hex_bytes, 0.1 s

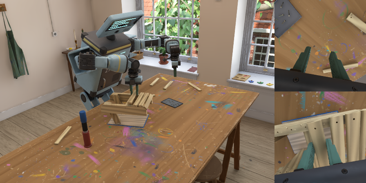R -57 679 1519, 0 100 0, 98 0 -21, 27. L 272 689 1875, 4 100 1, 15 -2 99, 43. Base. Camera 868, -2 40 92, 100 6 0

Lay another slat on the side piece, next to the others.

800800800800800800FFF7AB82C8167F780C717932800800800
